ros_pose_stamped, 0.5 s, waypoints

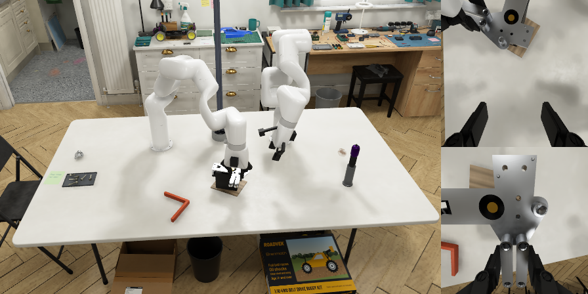R 515 38 904, 0 -1 -100, 31 95 -1, 39. L 431 217 955, 0 -29 -96, -100 0 0, 80. Camera 1769 -91 1938, -82 4 -58, 6 100 -2
right_pose: {position: {x: 0.5146, y: 0.0379, z: 0.9043}, orientation: {x: 0.155, y: 0.988, z: -0.003, w: 0.003}}
right_gripper: {position: 0.0388}
left_pose: {position: {x: 0.4311, y: 0.2173, z: 0.9548}, orientation: {x: 0.699, y: -0.699, z: 0.106, w: 0.104}}
left_gripper: {position: 0.0795}

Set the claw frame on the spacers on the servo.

right_pose: {position: {x: 0.5149, y: 0.0385, z: 0.8967}, orientation: {x: 0.155, y: 0.988, z: -0.003, w: 0.006}}
right_gripper: {position: 0.0280}
left_pose: {position: {x: 0.4311, y: 0.2174, z: 0.9548}, orientation: {x: 0.700, y: -0.699, z: 0.106, w: 0.104}}
